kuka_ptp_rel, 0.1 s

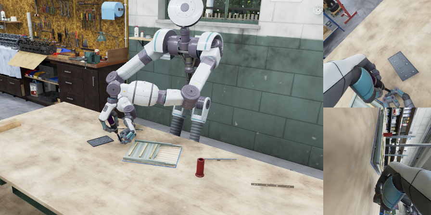R joints 49 45 -73 106 -23 -29 14, 674 -86 781, 83 -13 -55, 22 97 10, 0, tips 25 50 133, 28 65 135, 9 54 84. L joints 75 10 -63 76 49 -91 39, 726 -100 904, -44 11 -89, -86 25 45, 23, tips 20 -30 152, 33 -74 154, 7 -74 154. Torso joints 526. Base. Camera 1916 1053 1608, -78 -53 -33, -56 82 3

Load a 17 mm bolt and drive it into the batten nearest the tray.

L: PTP_REL {A1 -0.06, A2 0.17, A3 0.48, A4 -0.35, A5 1.59, A6 0.89, A7 -3.26}
L: GRIP(8.3)
